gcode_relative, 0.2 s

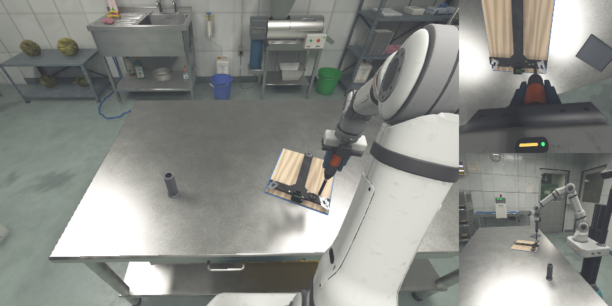R 508 -183 206, 0 0 -100, -27 -96 0, 36. Base. Head 0 43. Camera 7 151 731, 73 1 -69, 1 -100 0

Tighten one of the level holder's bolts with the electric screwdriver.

G91 G1 X9.1 Y5.6 Z0.1 A0.0 B0.0 C0.0 S0.0
